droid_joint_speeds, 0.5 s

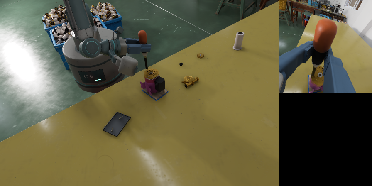R joints -19 23 127 78 75 31, 335 354 244, -35 87 -34, 93 38 0, 28. Torso joints 109. Base. Camera 1142 394 781, -70 -10 -71, -1 99 -13

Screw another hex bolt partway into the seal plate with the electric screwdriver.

[0.00, 0.00, -0.01, 0.00, 0.00, 0.01, 1.00, 0.000, 0.000, 0.000, 0.000]
